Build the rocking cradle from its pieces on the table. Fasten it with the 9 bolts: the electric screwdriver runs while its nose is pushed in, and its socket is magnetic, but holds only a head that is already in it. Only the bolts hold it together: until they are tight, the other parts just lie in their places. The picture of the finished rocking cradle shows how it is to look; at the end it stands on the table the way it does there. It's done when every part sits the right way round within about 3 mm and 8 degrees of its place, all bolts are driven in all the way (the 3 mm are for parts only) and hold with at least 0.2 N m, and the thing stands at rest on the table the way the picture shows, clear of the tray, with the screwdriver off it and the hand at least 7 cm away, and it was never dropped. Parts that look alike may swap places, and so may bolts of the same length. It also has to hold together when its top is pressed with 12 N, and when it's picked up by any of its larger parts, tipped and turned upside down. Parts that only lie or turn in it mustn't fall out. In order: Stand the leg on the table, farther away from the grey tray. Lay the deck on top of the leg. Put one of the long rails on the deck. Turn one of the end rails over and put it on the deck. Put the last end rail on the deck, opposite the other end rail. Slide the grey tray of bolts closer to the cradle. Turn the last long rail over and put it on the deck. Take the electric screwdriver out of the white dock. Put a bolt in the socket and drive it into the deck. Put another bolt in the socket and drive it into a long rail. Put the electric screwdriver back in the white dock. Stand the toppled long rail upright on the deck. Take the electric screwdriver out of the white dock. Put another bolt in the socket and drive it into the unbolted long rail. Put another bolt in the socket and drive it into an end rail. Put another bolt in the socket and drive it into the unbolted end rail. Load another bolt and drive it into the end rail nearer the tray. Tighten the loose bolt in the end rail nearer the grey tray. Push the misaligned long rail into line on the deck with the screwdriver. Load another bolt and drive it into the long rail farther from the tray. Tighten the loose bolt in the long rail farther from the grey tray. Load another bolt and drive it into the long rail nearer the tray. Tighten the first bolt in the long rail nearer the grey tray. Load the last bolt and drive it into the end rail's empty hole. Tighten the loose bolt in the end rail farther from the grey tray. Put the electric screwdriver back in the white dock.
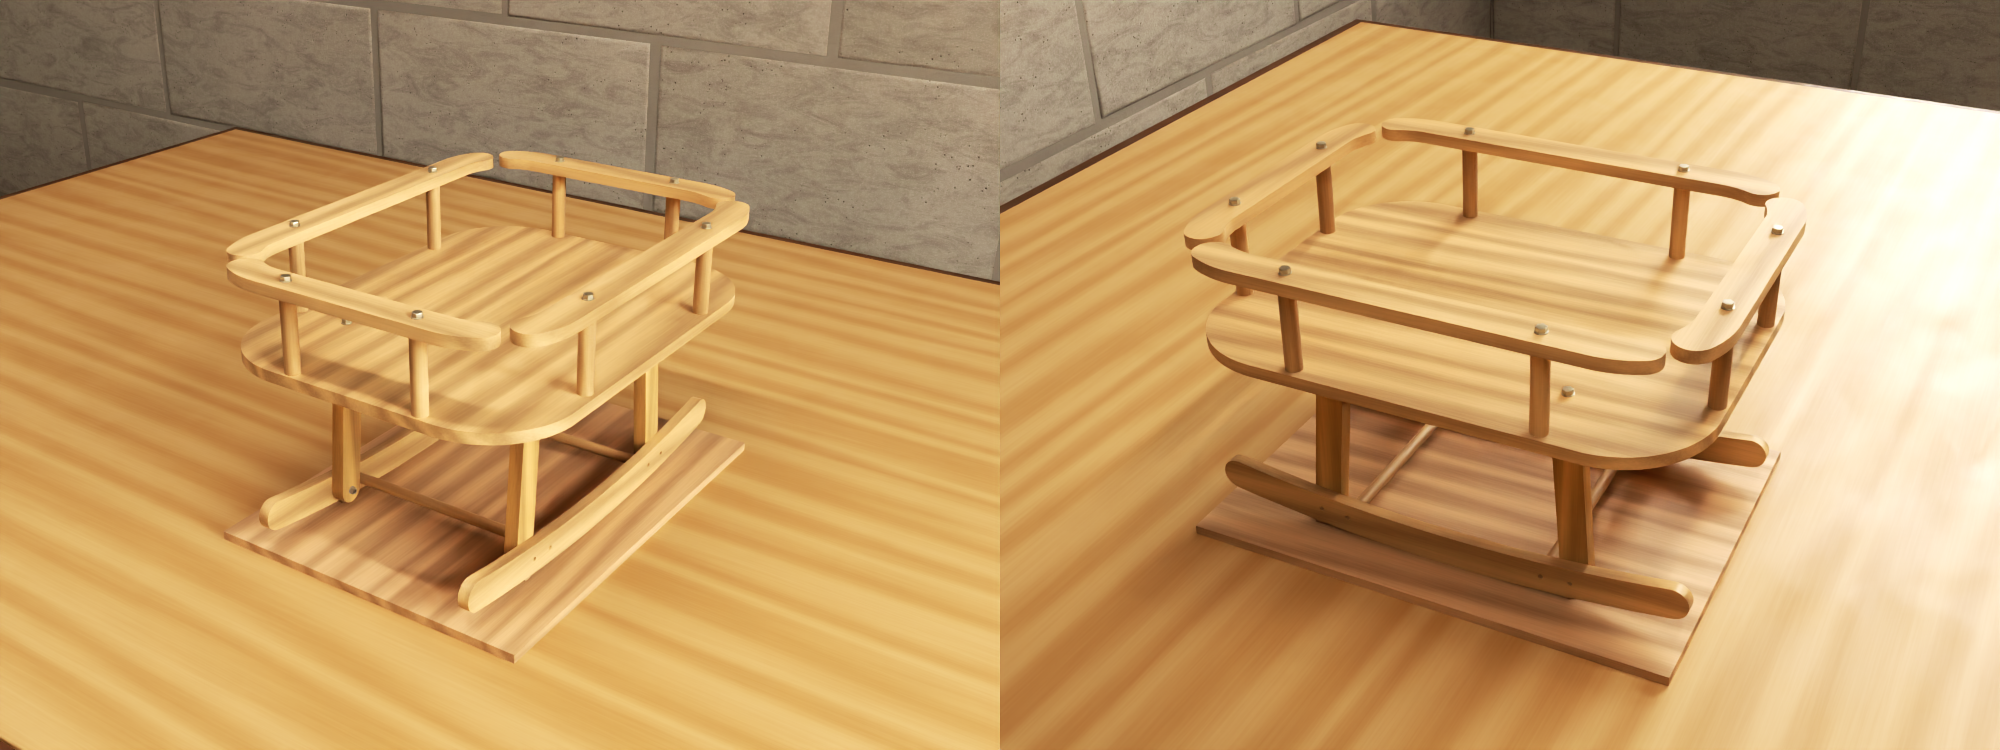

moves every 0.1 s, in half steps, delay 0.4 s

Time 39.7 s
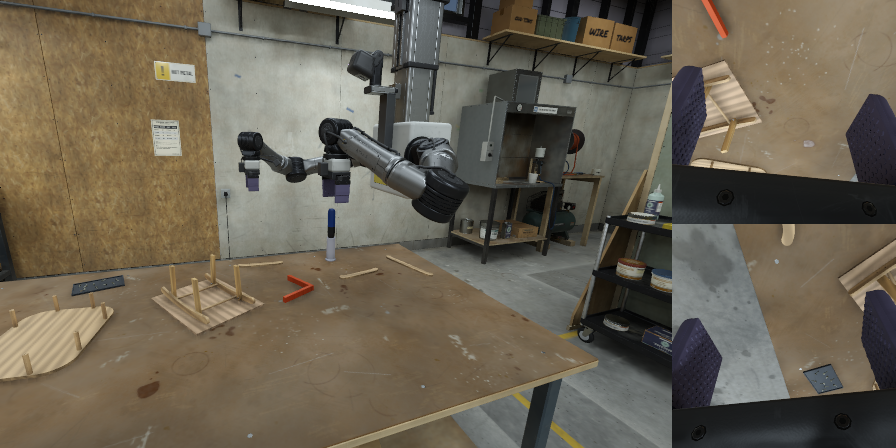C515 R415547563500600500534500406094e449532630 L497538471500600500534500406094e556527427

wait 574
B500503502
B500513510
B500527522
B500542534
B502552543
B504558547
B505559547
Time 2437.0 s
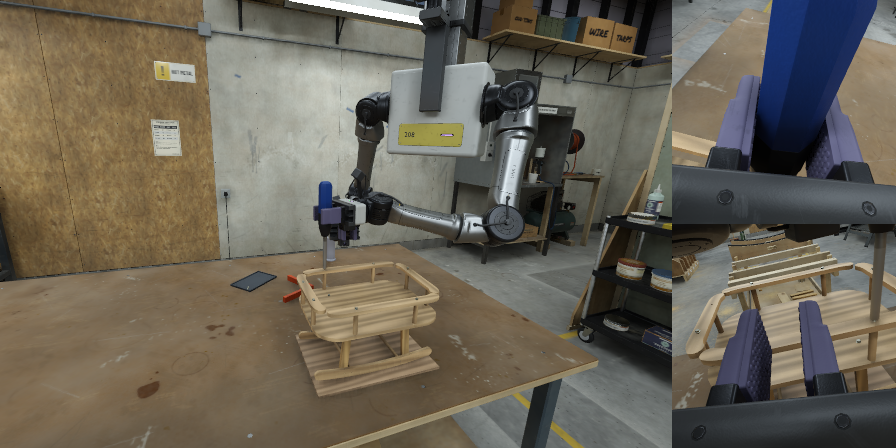C515 R508564471517483403402499483022e525556592 L486543440412502452452501588032e607551454

hold
hold
hold
hold
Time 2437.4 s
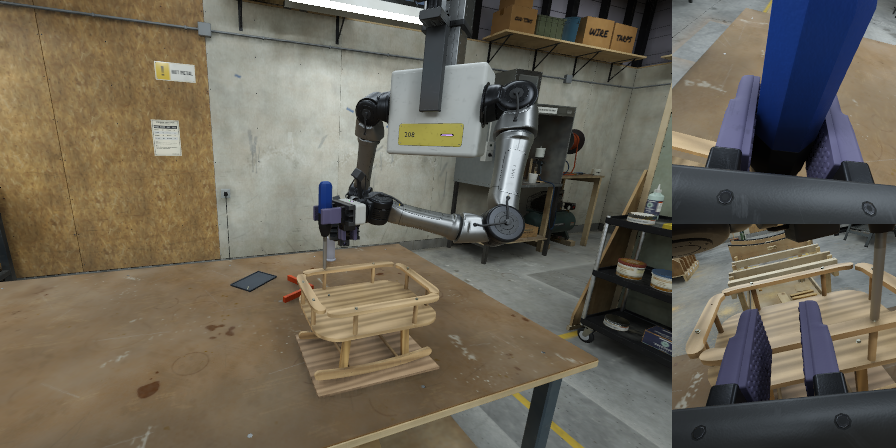C515 R508564471517483403402499483022e525556592 L486543440412502452452501588032e607551454

hold
hold
hold
hold
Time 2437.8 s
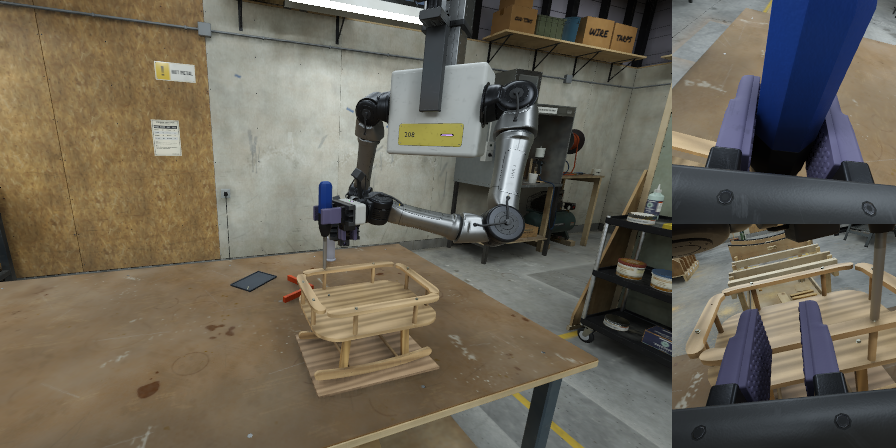C515 R508564471517483403402499483022e525556592 L486543440412502452452501588032e607551454

hold
hold
hold
hold
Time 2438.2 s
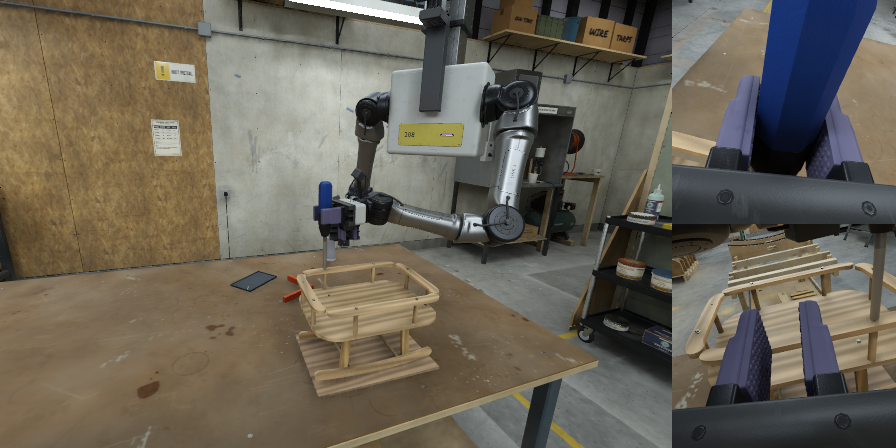C515 R508564471517483403402499483022e525556592 L486543440412502452452501588032e607551454

hold
hold
hold
hold
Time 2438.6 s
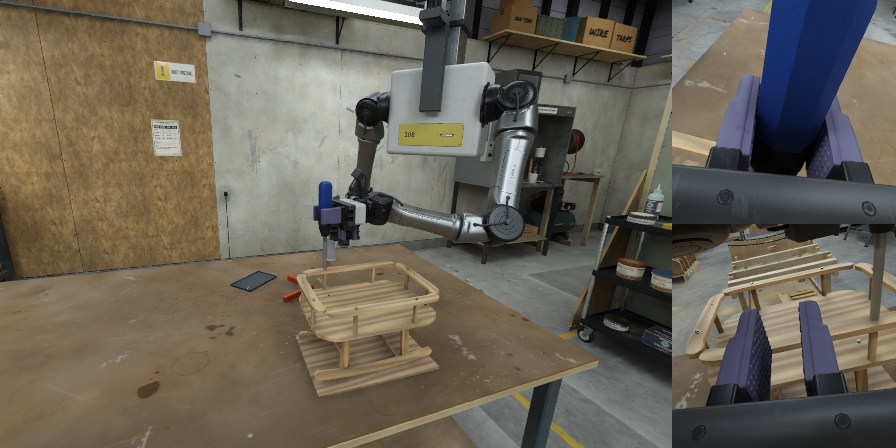C515 R508564471517483403402499483022e525556592 L486543440412502452452501588032e607551454

hold
hold
hold
hold
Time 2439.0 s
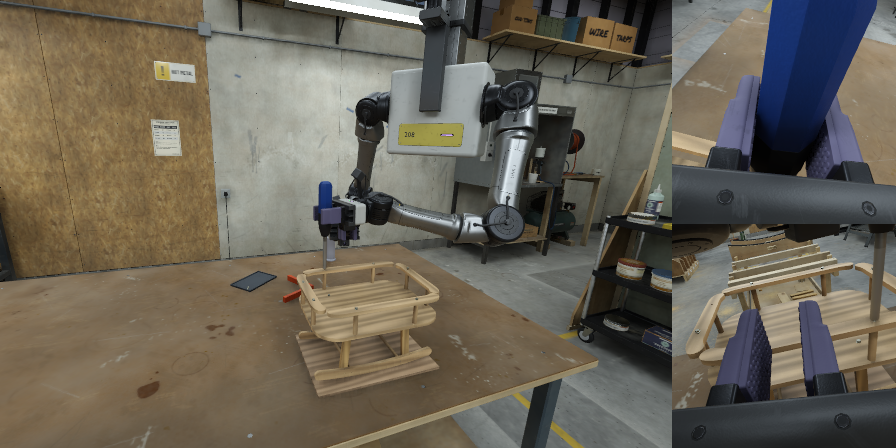C515 R508564471517483403402499483022e525556592 L486543440412502452452501588032e607551454

hold
hold
hold
hold
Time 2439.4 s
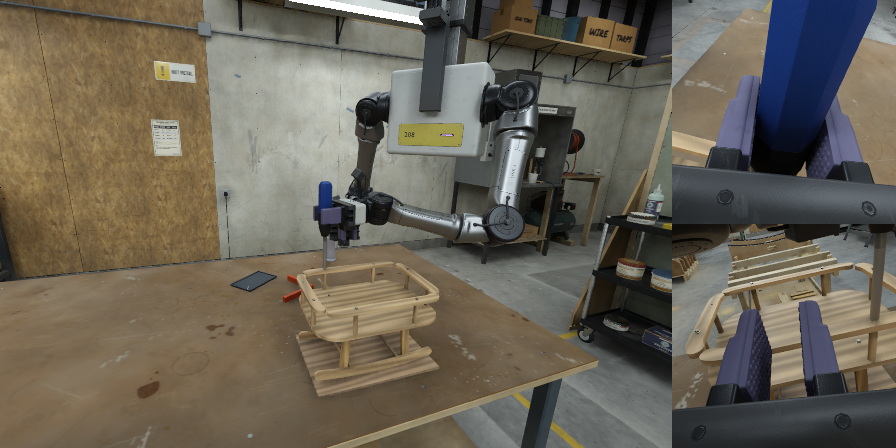C515 R508564471517483403402499483022e525556592 L486543440412502452452501588032e607551454

hold
hold
hold
hold
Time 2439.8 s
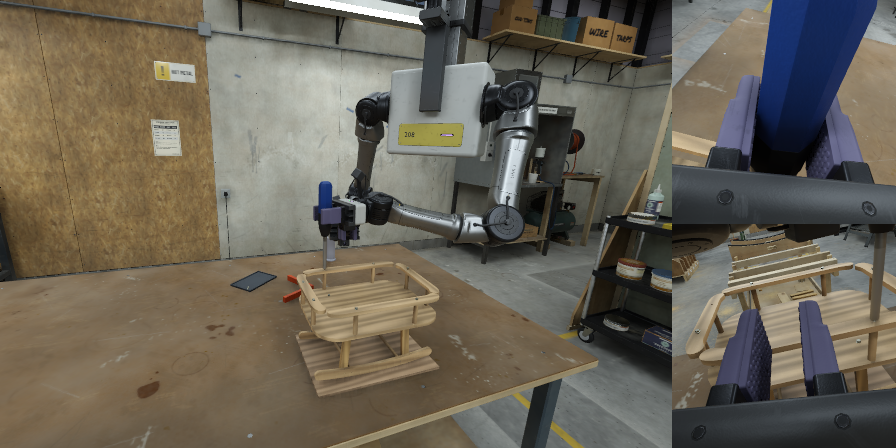C515 R508564471517483403402499483022e525556592 L486543440412502452452501588032e607551454

hold
hold
hold
hold
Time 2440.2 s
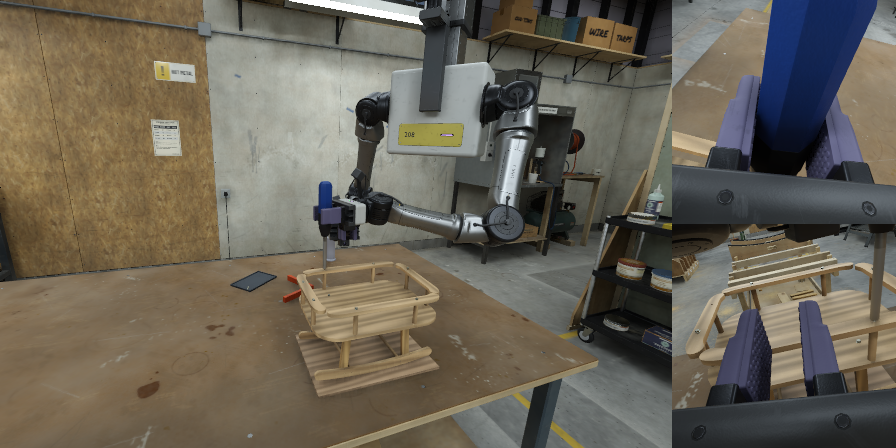C515 R508564471517483403402499483022e525556592 L486543440412502452452501588032e607551454

hold
hold
hold
hold
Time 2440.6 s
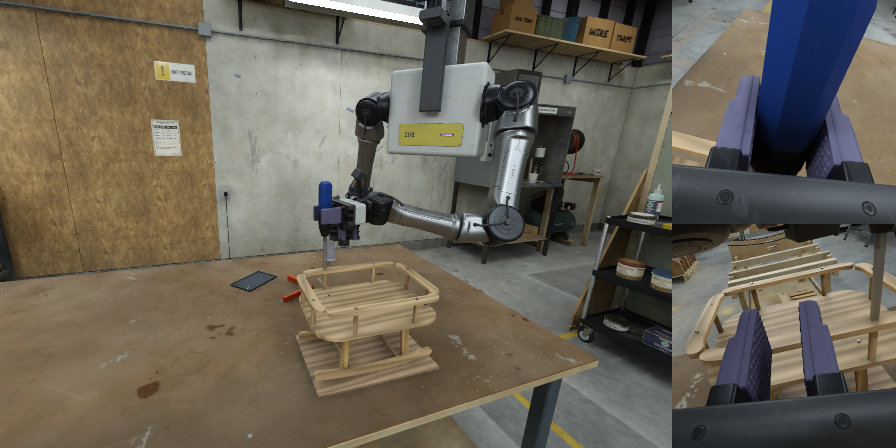C515 R508564471517483403402499483022e525556592 L486543440412502452452501588032e607551454

hold
L500504500
L499506501
L499506501
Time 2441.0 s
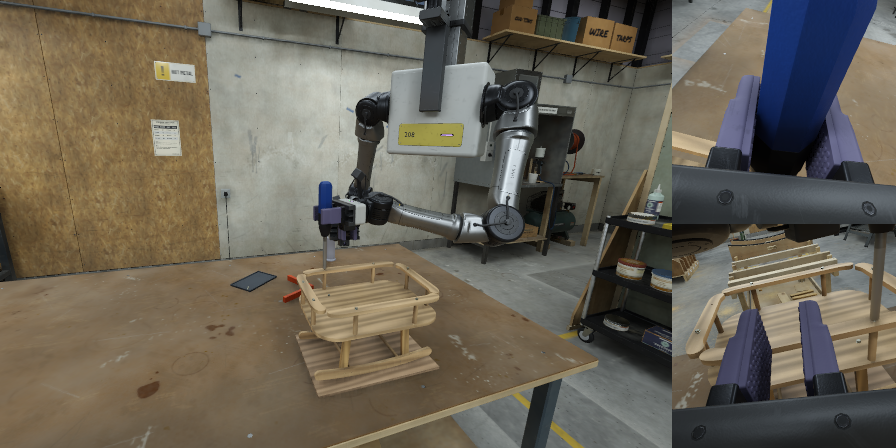C515 R508564471517483403402499483022e525556592 L486543440412502452452501588032e607551454

hold
L500504500
hold
hold
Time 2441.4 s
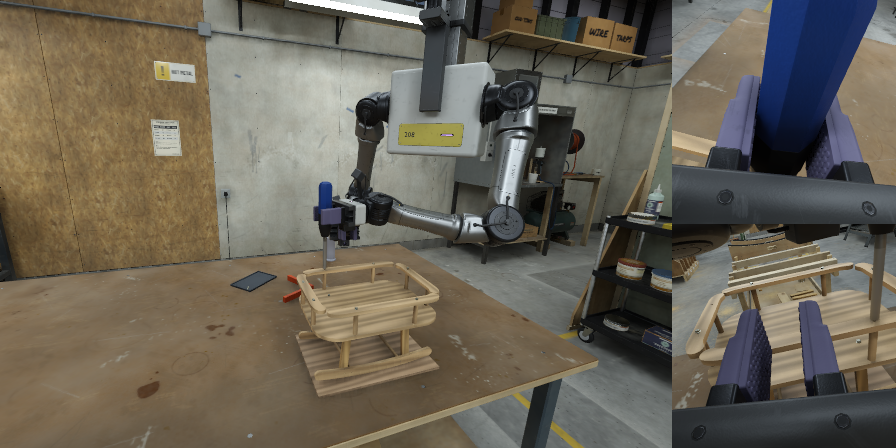C515 R508564471517483403402499483022e525556592 L486543440412502452452501588032e607551454

L500504500
hold
hold
hold
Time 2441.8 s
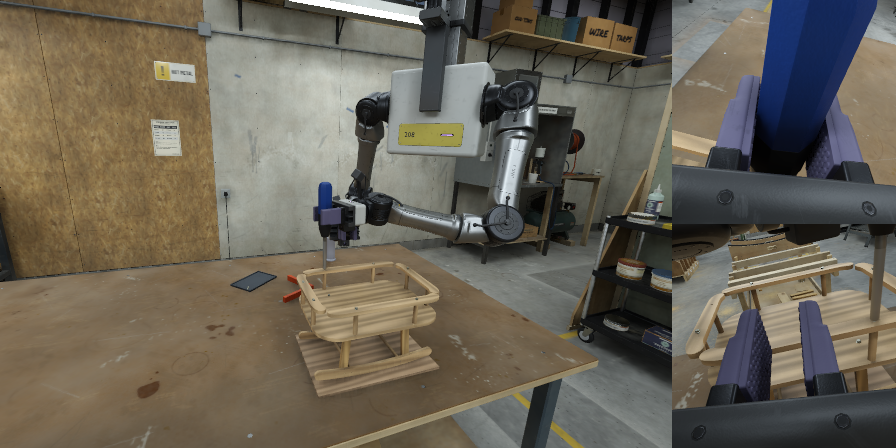C515 R508564471517483403402499483022e525556592 L486544440412502452452501588032e607551454

L500504500
hold
L500506500
hold
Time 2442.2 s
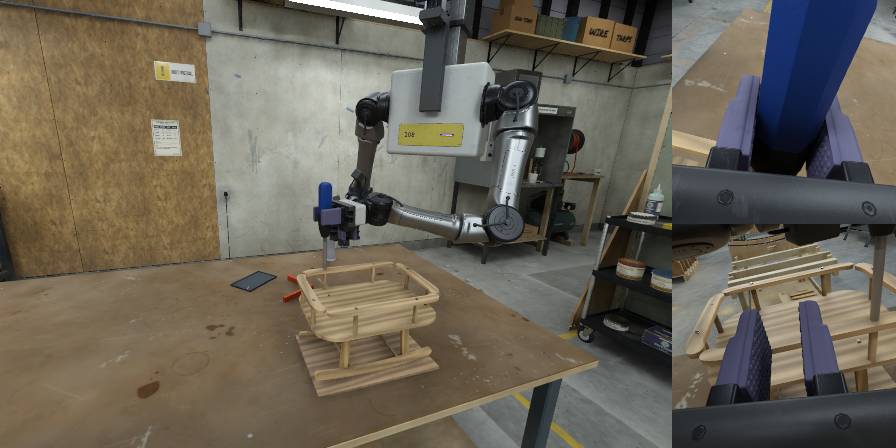C515 R508564471517483403402499483022e525556592 L486544440412502452452501588032e607551454

hold
hold
hold
L499506501
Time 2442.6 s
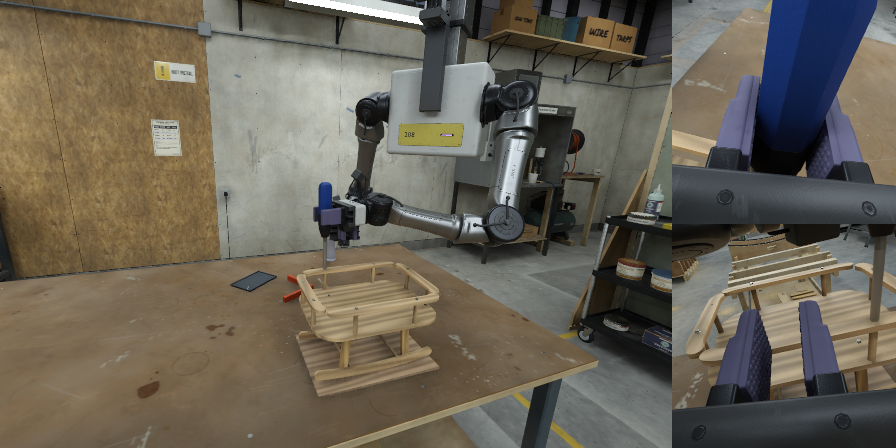C515 R508564471517483403402499483022e525556592 L486544440412502452452501588032e607551454

hold
L499506501
hold
hold
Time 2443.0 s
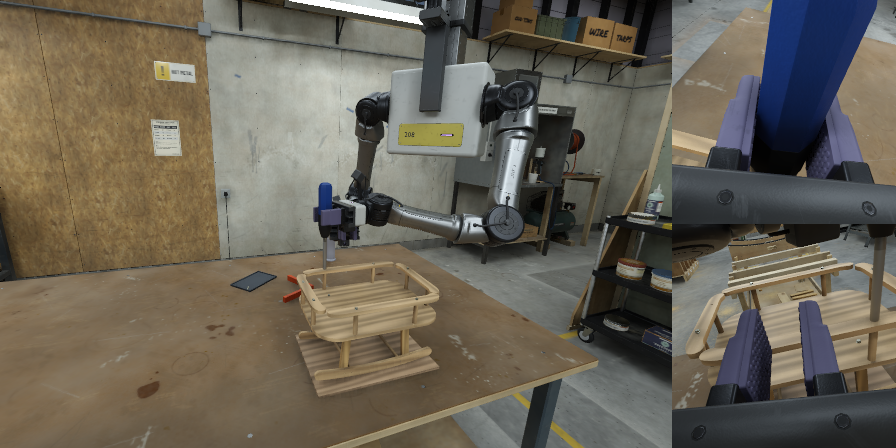C515 R508564471517483403402499483022e525556592 L486544440412502452452501588032e607551454

hold
hold
hold
hold
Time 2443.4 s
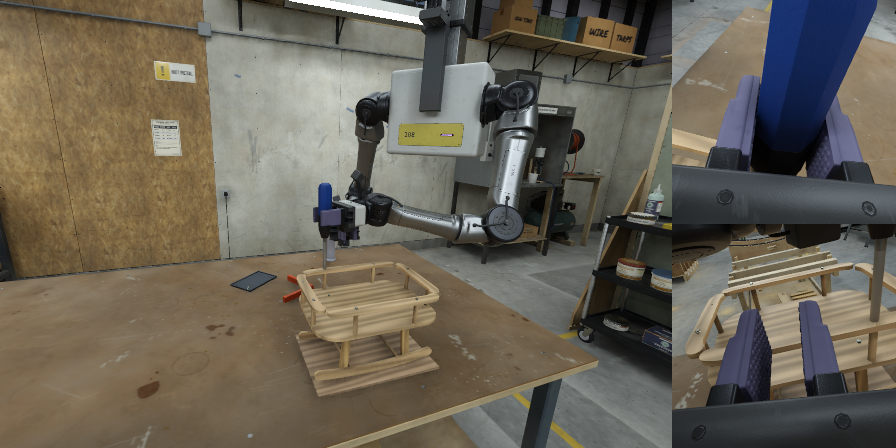C515 R508564471517483403402499483022e525556592 L486544440413502451451501587032e607551455

hold
hold
hold
hold
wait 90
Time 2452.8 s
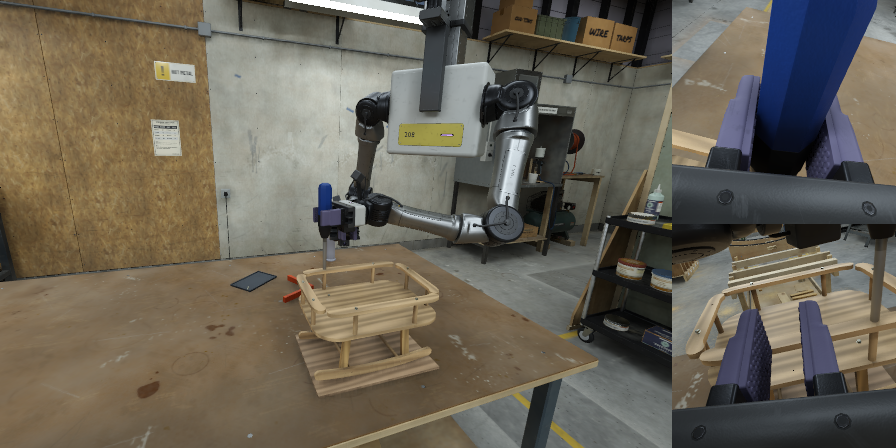C515 R508564471517483403402499483022e525556592 L486544440412502452452501588032e607551454

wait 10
R500500503500500500506
R500498500500498508500e484498504 L500476503501496501500
R501496499499494523500 L500436503501490501500
R501494499498486540500 L499434501501492501500
R501496499496480555500 L499466499500496500500
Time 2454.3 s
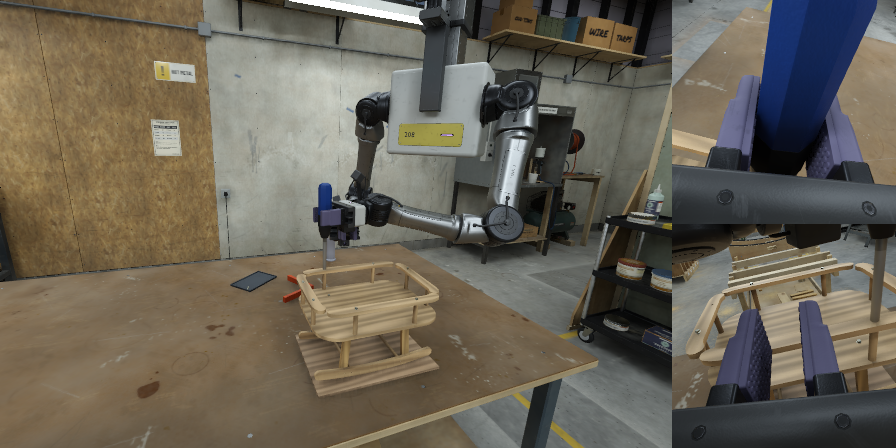C515 R508564471517483403402499483022e525556592 L486544440412502452452501588032e607551454

R500500500497478562500
R498506504499476564500
R493510507499474564500
R486516508499472564500
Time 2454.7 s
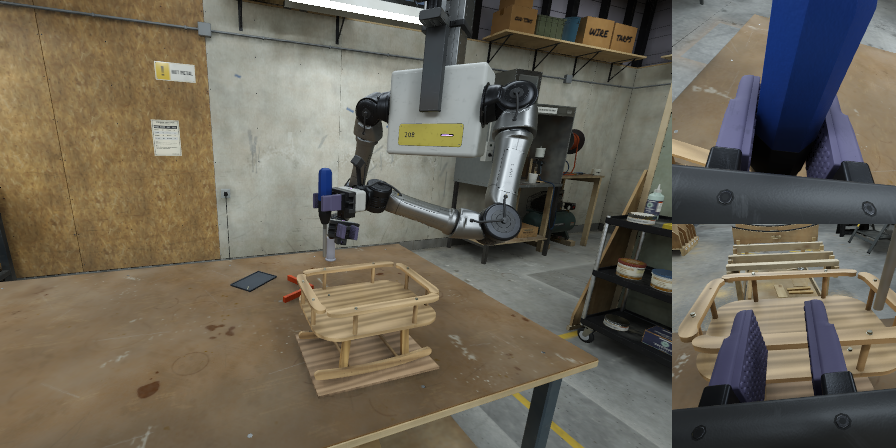C515 R508563471527487405405478476028e519555592 L486535441415502448448500585032e604550453

R480522510500470562500
R474528516502470561500
R465534521502468561500
R457540524503466560500
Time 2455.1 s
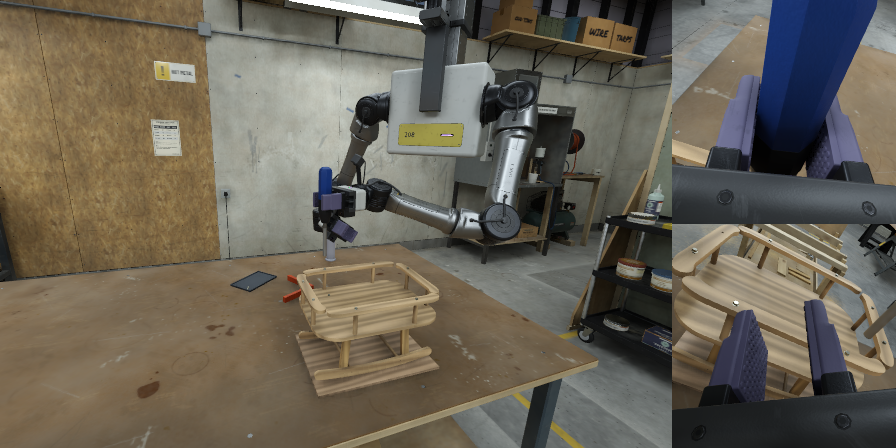C515 R508564472547504412432438461028e503552592 L486534441415502447447501585032e604550453

R446546528506466560500
R438552533506464560500
R431558534506464557500
R425560534509466554500
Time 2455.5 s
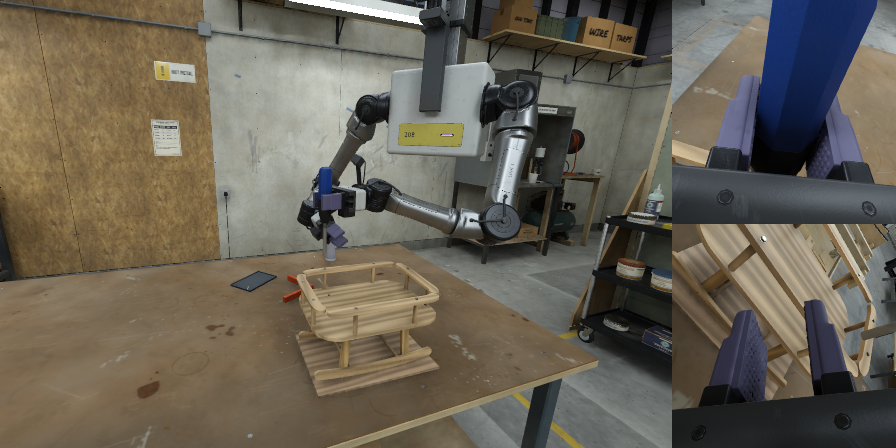C515 R501571475558529424477416450028e487545590 L486535441415502447447501585032e604550453

R422560534511468550500
R419556536511468547500
R416552536511470544500
R412550535511472542500
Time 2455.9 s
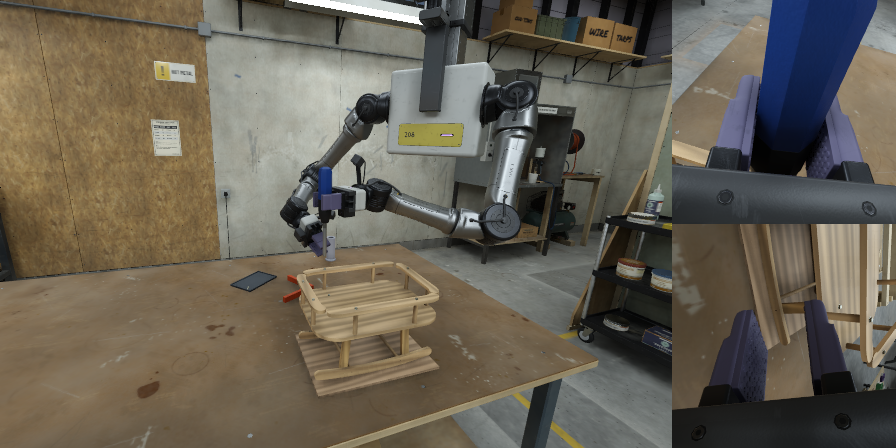C515 R488582482557558442527420447028e474538588 L486535441415502447447501585032e604550453

R411552536511472539500
R408556536513472537500
R409556534514474536500
R414552533516474535500
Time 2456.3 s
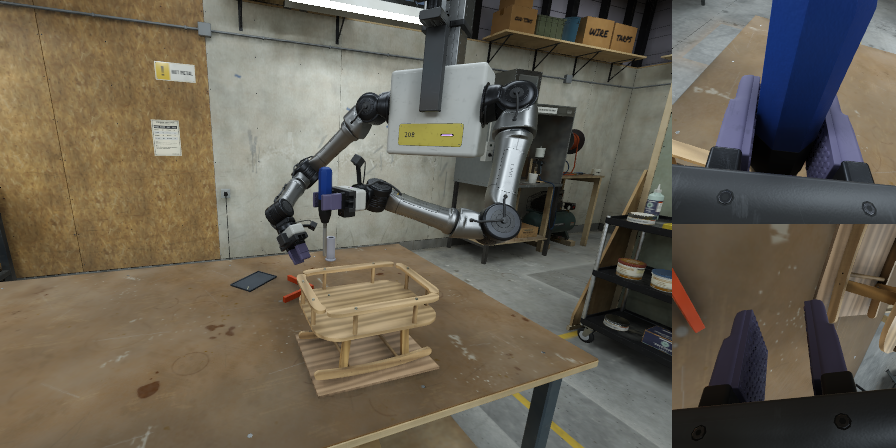C515 R470594490545580459564440452028e467533585 L486535441415502447447501585032e604550453

R414548533516474532500
R410548532516472532500
R409546534517472530500
R414542536519474529500
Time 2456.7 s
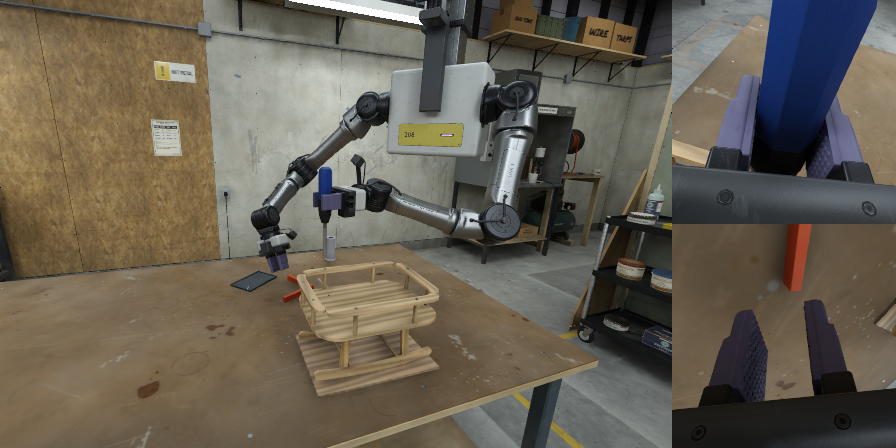C515 R450606498528593475586464463028e463530580 L486535441415502447447501585032e604550453

R429534532516478523500
R449524525512482516500
R473514514507490510500
hold
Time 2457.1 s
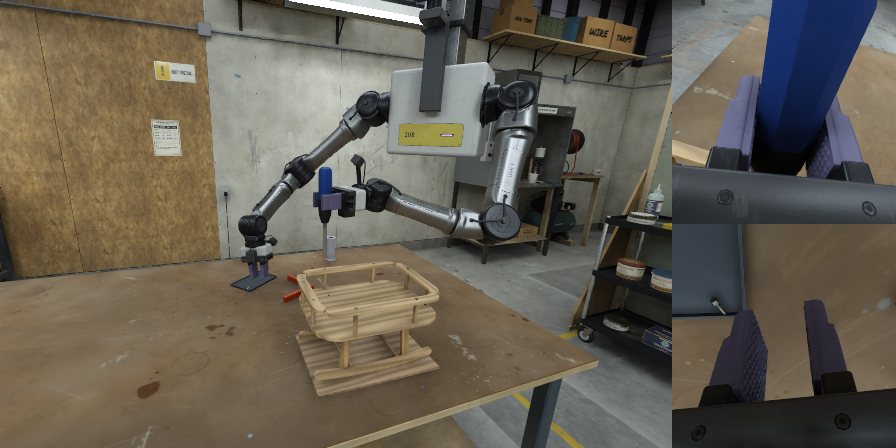C515 R431616506510599491597488480028e460530573 L486535441415502447447501585032e604550453

R500500500501500501500
hold
hold
hold
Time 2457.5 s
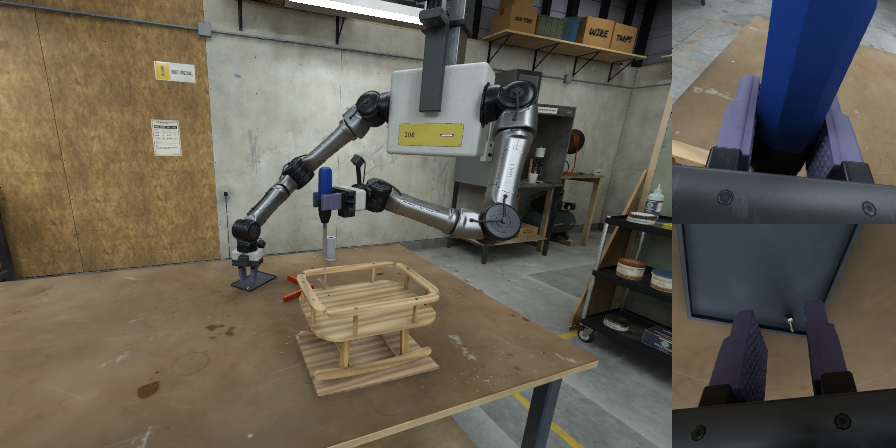C515 R421621511500600499600500490028e460531567 L486535441415502447447501585032e604550453

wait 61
R500500500500500500497
R500506500500500500508
R503514503
R504518504
R502516509
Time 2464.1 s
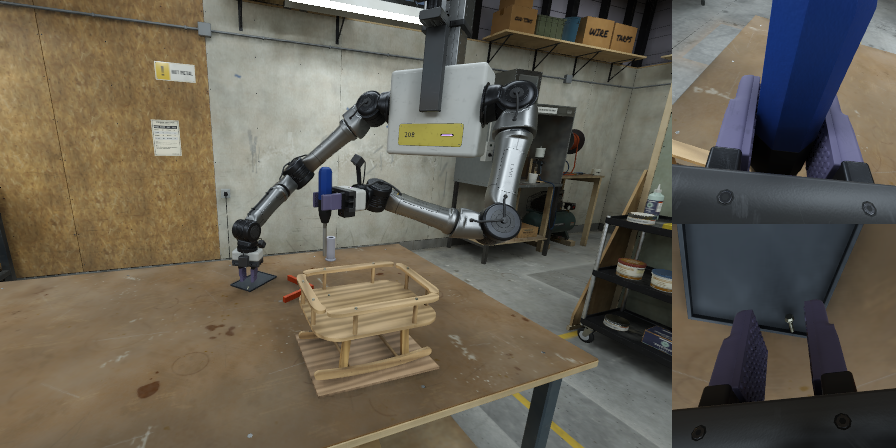C515 R422621510500600500599500490028e460531567 L486535441415502447447501585032e604550453

R501512507
hold
hold
R500500500500500500497
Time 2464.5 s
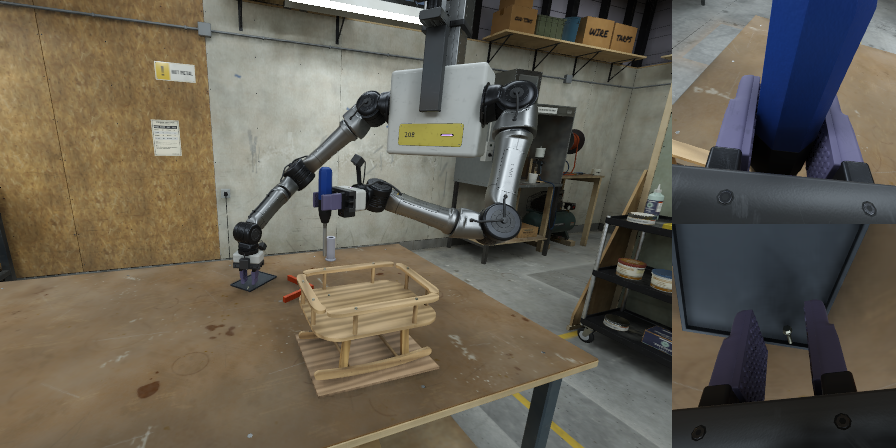C515 R422624511500600500599500490028e461532567 L486535441415502447447501585032e604550453

R500500500
hold
R499498499500500500508
R499498499500500500497
hold
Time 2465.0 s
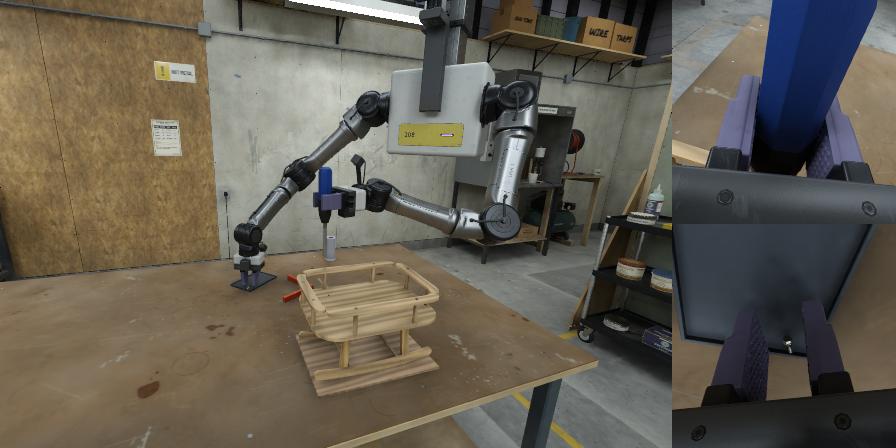C515 R422625512500600500599500490026e461532567 L486535441415502447447501585032e604550453

R500500500
R500500500500500500496
R500500500500500500497
hold
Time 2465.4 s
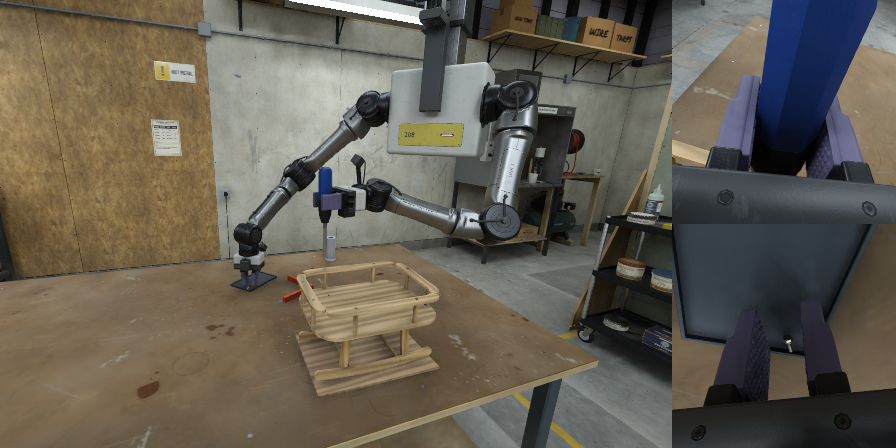C515 R422624512500600500599500490024e461532566 L486535441415502447447501585032e604550453

R500500500500500500497
hold
R500500500500500500497
hold
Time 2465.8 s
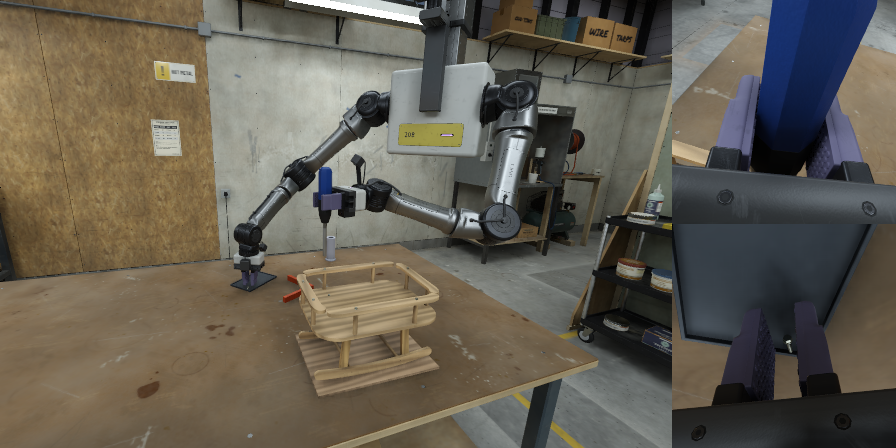C515 R422624512500600500599500490017e461532567 L486535441415502447447501585032e604550453

hold
hold
hold
hold
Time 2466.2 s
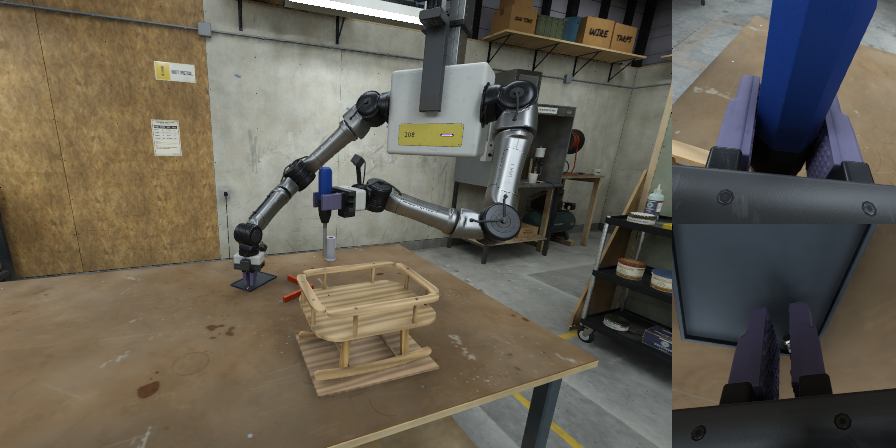C515 R423625512500600500599500490011e461532567 L486535441415502447447501585032e604550453

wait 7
R499502499
R499506499
R501508499
R501510499
R500510500
R499506499
hold
hold
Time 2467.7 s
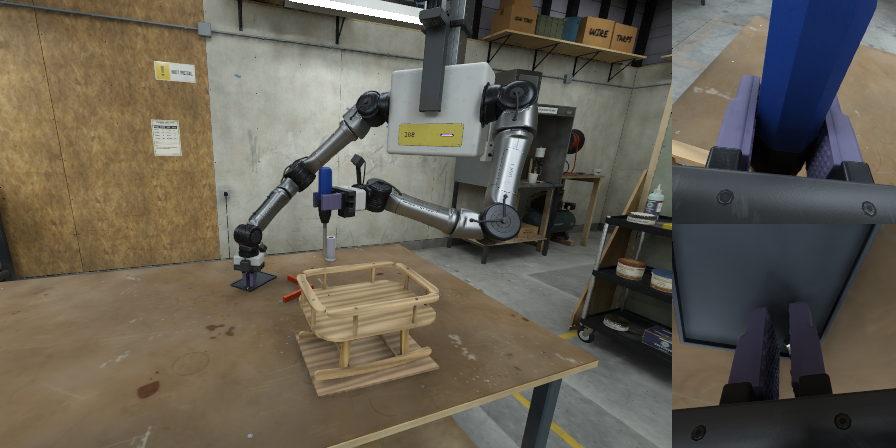C515 R423626512500600500599500490011e462533566 L486535441415502447447501585032e604550453

R500500500500500500497
hold
hold
hold
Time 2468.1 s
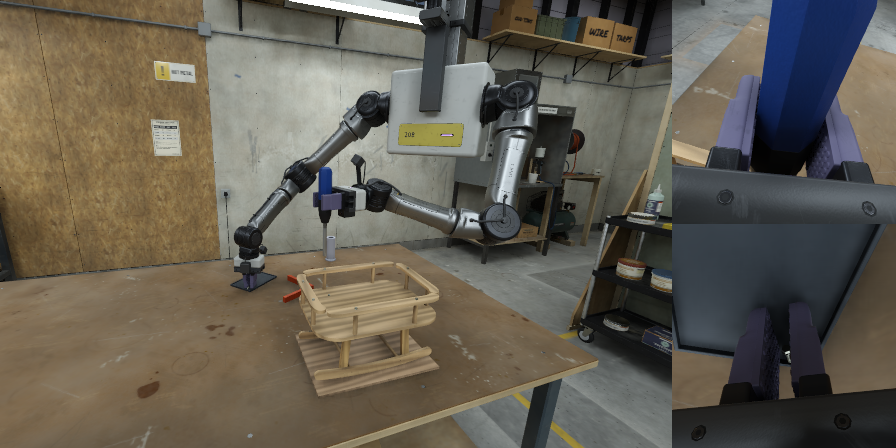C515 R423627512500600500599500490011e462534565 L486535441415502447447501585032e604550453

R500500500500500500497
hold
hold
R499498499500500500508
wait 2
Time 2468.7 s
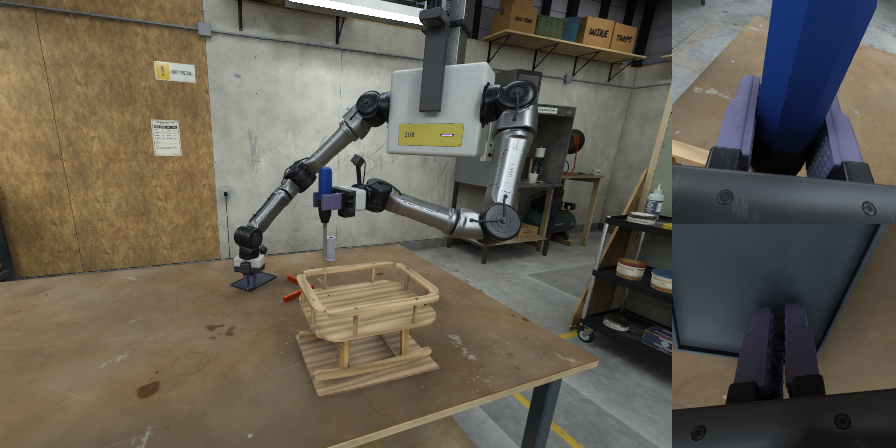C515 R423627512500600500599500490006e462534565 L486535441415502447447501585032e604550453

R500500500
hold
hold
hold
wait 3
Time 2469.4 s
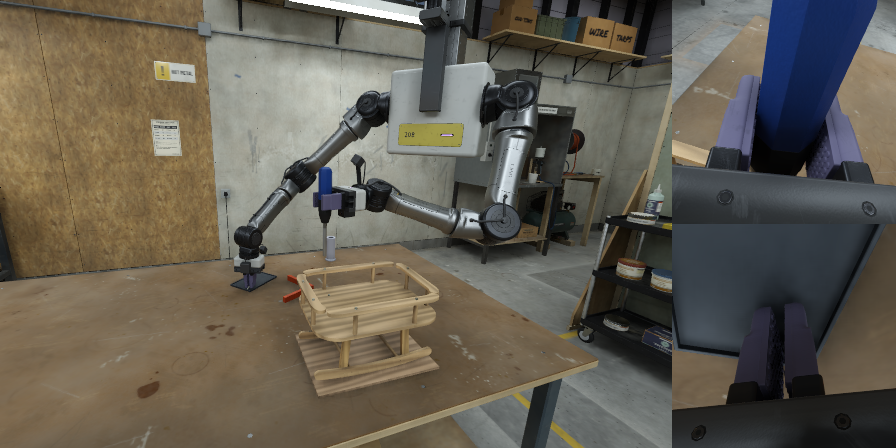C515 R423627512500600500599500490006e462534565 L486535441415502447447501585032e604550453

R499500501
R501498510500506500500
R503494519500514500500
R507496526500518500500
R507500529500520500500
R507502529500520500500
R507500526500520500500
R508502520500516500500
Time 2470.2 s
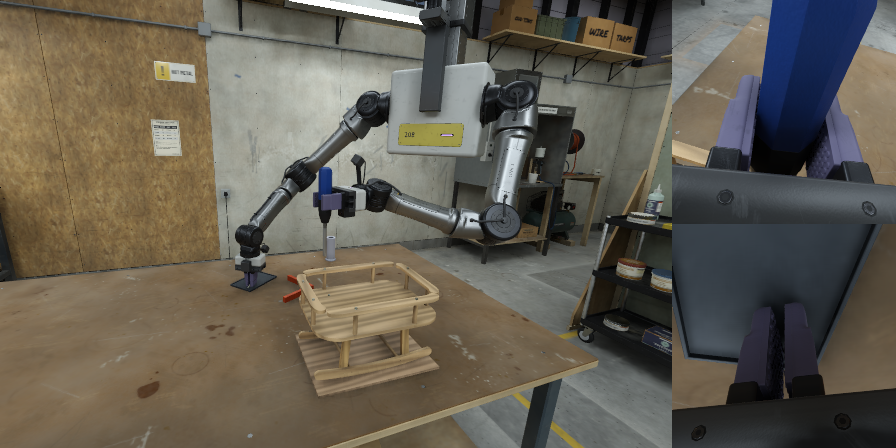C515 R423626515500600500599500483006e462533567 L486535441415502447447501585032e604550453

R505504514500512500515
R502502509500508500508
hold
hold
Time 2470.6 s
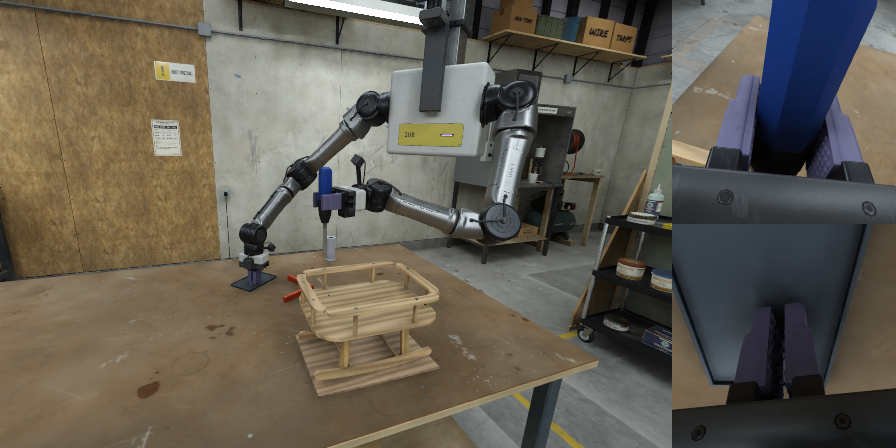C515 R425626520500600500595500469006e462532573 L486535441415502447447501585032e604550453

hold
hold
R499498499
R499488499
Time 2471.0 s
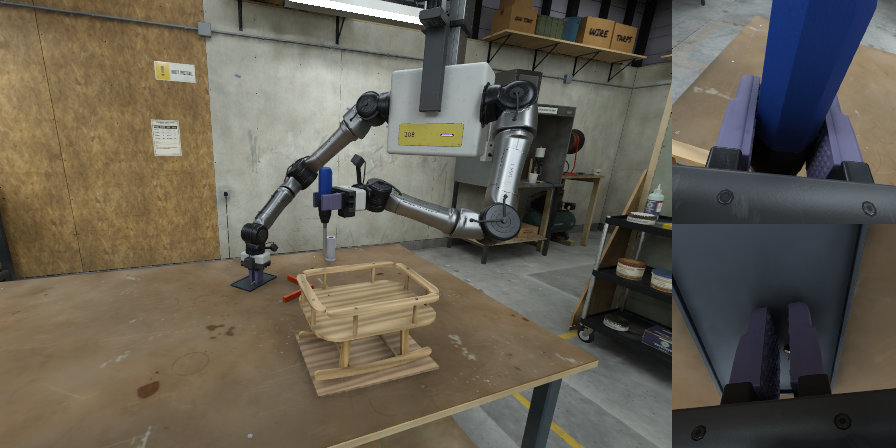C515 R426627522500600500594500465015e463532575 L486535441415502447447501585032e604550453

R497476494499500501508
R491474481494500503500
R489480467491500502500
R489488464491500502500
R491492470494500503500e495498486
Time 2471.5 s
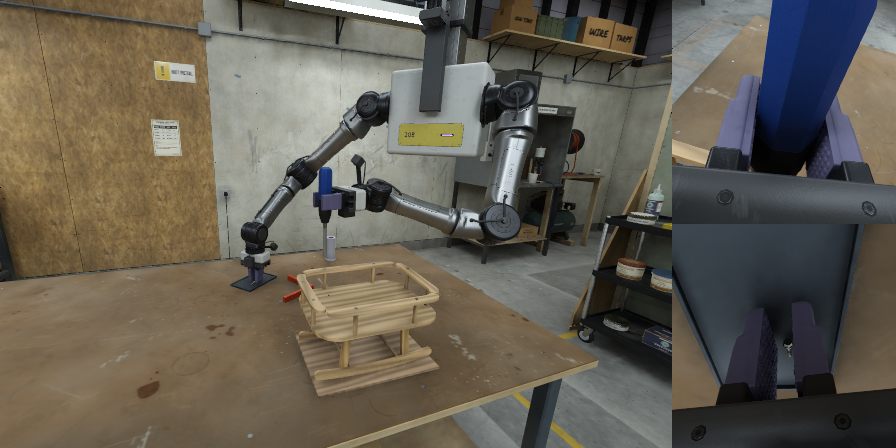C515 R426625522500600500594500465014e463532576 L486535441415502447447501585032e604550453

R494496484496500501500
hold
R500500500
L500498500
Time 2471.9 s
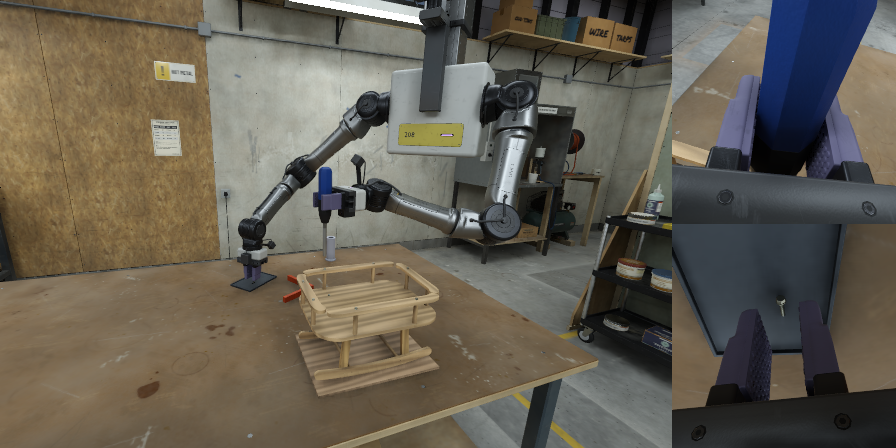C515 R423621515498600494594500465022e461531575 L486535441415502447447501585032e604550453

hold
hold
hold
hold
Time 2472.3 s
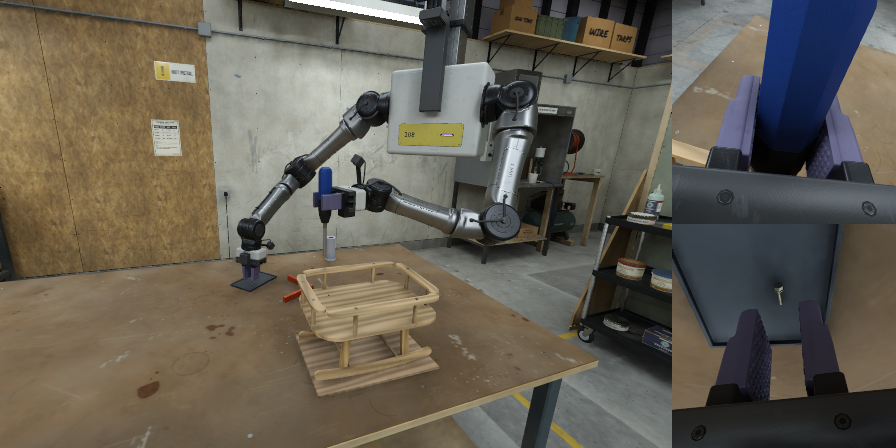C515 R423621514497600493594500465022e461530574 L486535441415502447447501585032e604550453

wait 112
R499502499500500500497
R496512496500506500508
R496520493500510500500
R498520491500510500497
R497518494
R497514497500504500500
R497512500
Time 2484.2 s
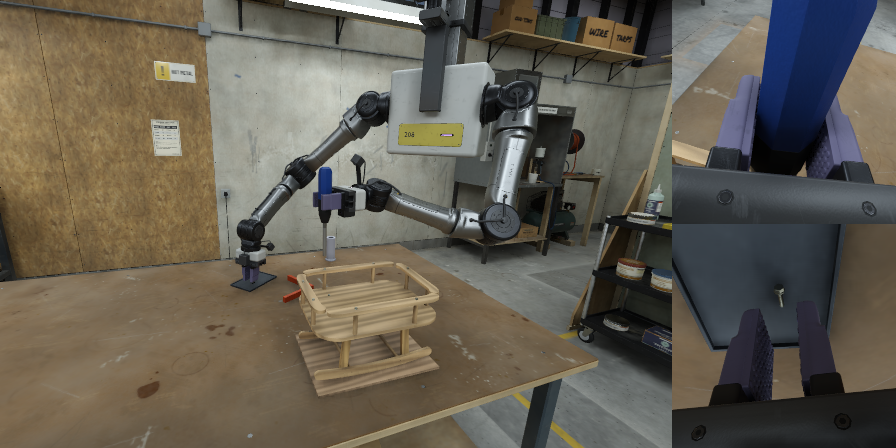C515 R422623514497600493593500462019e461531573 L486534441415502447447500585032e604550453

R497506500501500501497
hold
R500500500499500501497
hold
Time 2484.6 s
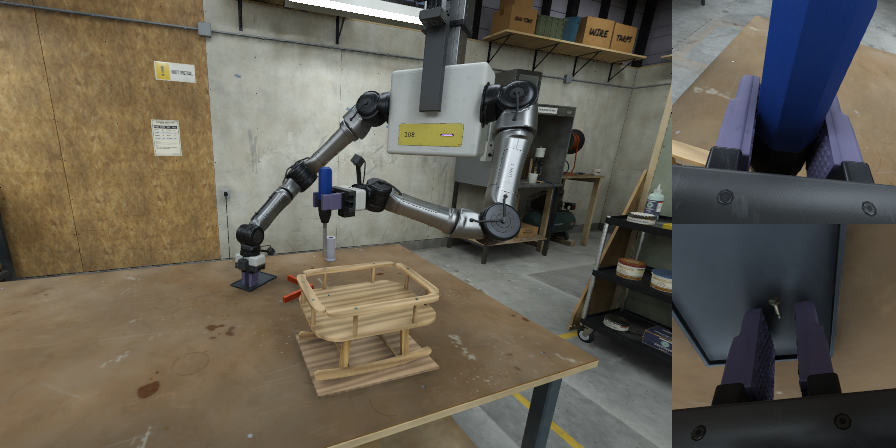C515 R422626513497600493591500458018e463534569 L486534441415502447447501585032e604550453

R500500500500500500497
hold
R499500499500500500497
hold
